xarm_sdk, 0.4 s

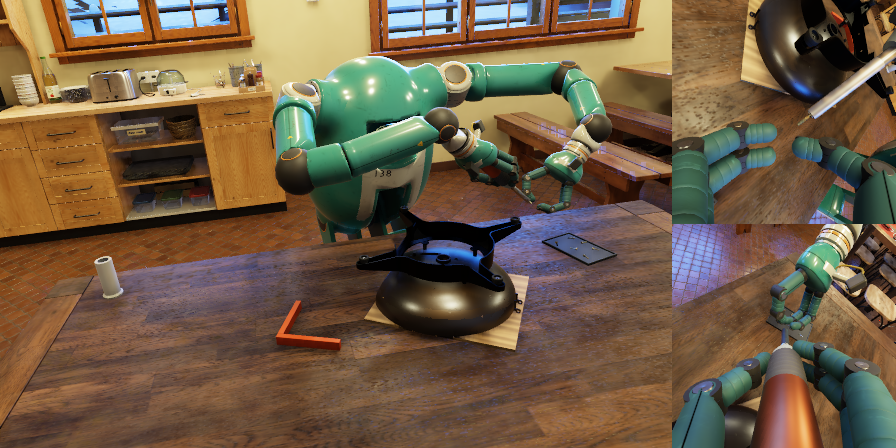R 444 103 229, -3 76 -65, 83 38 41, 18, tips 0 -19 146, 12 16 146, -12 17 147. L 438 210 137, 0 -72 -69, -65 -53 55, 13, tips 0 15 129, 12 -14 130, -12 -14 130. Base. Camera 1248 -638 614, -85 34 -41, 41 91 -8
right.set_servo_cartesian([443.6, 103.1, 229.2, 147.9, -39.5, 136.8])
right.set_gripper_position(125)
right.move_thumb(0.0, -18.9, 145.8)
right.move_index(11.5, 16.2, 146.2)
right.move_middle(-11.5, 17.1, 146.5)
left.set_servo_cartesian([438.4, 209.9, 137.3, 141.2, -27.7, -30.4])
left.set_gripper_position(85)
left.move_thumb(0.0, 15.5, 129.1)
left.move_index(11.5, -14.1, 130.4)
left.move_middle(-11.5, -14.3, 130.3)
base.move(0.0, 0.0, 0.0)

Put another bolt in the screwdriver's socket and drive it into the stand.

right.set_servo_cartesian([459.3, 61.8, 265.4, 166.2, -40.4, 112.7])
right.set_gripper_position(20)
right.move_thumb(0.0, -0.8, 137.8)
right.move_index(11.5, 4.2, 141.2)
right.move_middle(-11.5, 1.2, 140.5)
left.set_servo_cartesian([441.5, 240.6, 147.6, 143.2, -16.2, -20.8])
left.set_gripper_position(87)
left.move_thumb(0.0, 15.7, 129.1)
left.move_index(11.5, -14.0, 130.2)
left.move_middle(-11.5, -14.8, 130.0)
base.move(-0.2, 0.0, 0.0)
